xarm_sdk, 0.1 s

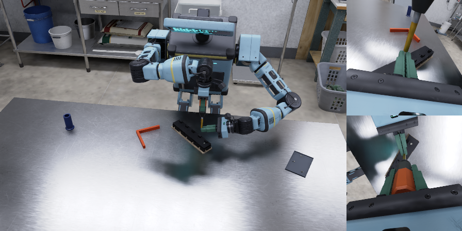R 440 37 237, 1 1 -100, 100 1 1, 33. L 441 48 97, 0 -97 -23, -100 0 0, 2. Base. Camera 1673 74 1133, -78 -11 -61, -14 99 0
right.set_servo_cartesian([440.0, 37.0, 237.4, 179.4, -0.6, 90.7])
right.set_gripper_position(257)
left.set_servo_cartesian([441.2, 48.4, 97.2, -179.8, -76.5, -90.0])
left.set_gripper_position(14)
base.move(0.0, 0.0, 0.0)

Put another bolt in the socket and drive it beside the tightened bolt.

right.set_servo_cartesian([439.9, 36.9, 237.7, 179.4, -0.7, 90.5])
right.set_gripper_position(2)
left.set_servo_cartesian([441.1, 48.2, 97.1, -179.9, -76.5, -90.0])
left.set_gripper_position(0)
base.move(0.0, -0.2, 0.0)
